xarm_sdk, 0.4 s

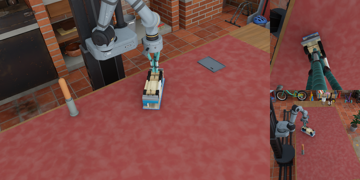R 422 137 104, 0 0 -100, 28 96 0, 6. Base. Camera 1428 -415 906, -72 29 -63, 47 87 -13
arm.set_servo_cartesian([421.6, 137.3, 104.0, -180.0, 0.0, 163.5])
arm.set_gripper_position(37)
base.move(0.0, 0.0, 0.0)

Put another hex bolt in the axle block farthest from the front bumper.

arm.set_servo_cartesian([420.7, 135.6, 102.2, -180.0, 0.0, 163.4])
arm.set_gripper_position(0)
